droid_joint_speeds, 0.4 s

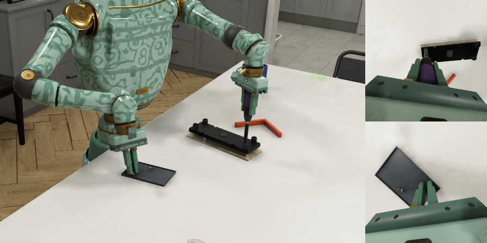R joints 53 57 -67 112 71 -88 89, 481 -293 18, 31 -4 -95, -15 -99 -1, 8. L joints 87 6 -63 54 109 -128 -12, 619 78 180, 0 0 -100, -99 17 0, 31. Torso joints 279. Base. Camera 1615 -1150 851, -66 62 -42, 67 74 5

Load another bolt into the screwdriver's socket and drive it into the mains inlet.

[-0.01, -0.03, -0.02, 0.06, -0.02, -0.06, 0.10, 1.00, 0.00, 0.00, 0.00, 0.00, 0.00, 0.00, 0.00, 1.00, 0.000, 0.000, 0.000, 0.000]
